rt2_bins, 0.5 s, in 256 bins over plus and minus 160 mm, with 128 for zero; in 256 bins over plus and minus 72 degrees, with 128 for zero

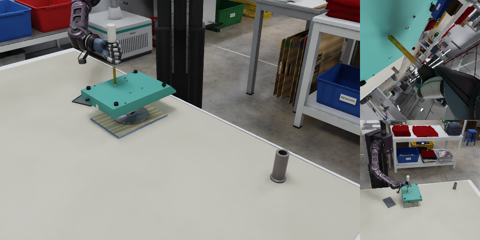R 618 -218 253, 91 41 -7, -42 90 -14, 0, tips 29 53 86, 16 31 58, 5 30 58, -8 26 55, -18 25 53. Base. Camera 1779 8 705, -86 0 -51, -1 100 1

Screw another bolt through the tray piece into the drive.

0 127 128 124 128 128 128 255 128 128 128 128 128 128 128 128 128 128 128 128 128 128 128 128 128 128
